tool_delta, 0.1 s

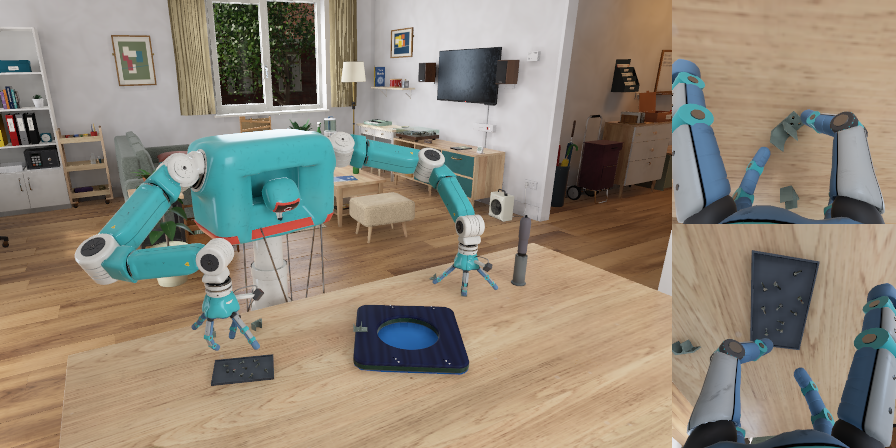R -275 603 947, 0 100 0, -48 0 -88, 37, tips 0 -25 123, 96 0 109, 0 26 123, -94 0 111. L 409 684 1361, -1 100 0, -25 0 -97, 52, tips 0 33 123, 96 0 108, 0 -32 123, -95 0 110. Base. Camera 703, -1 32 95, 100 2 0

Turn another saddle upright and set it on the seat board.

R500500500500500500501t500500500i500500500m500500500r497500497 L500500500500500500497t500498500i501500500m500503500r499500499 B500500500
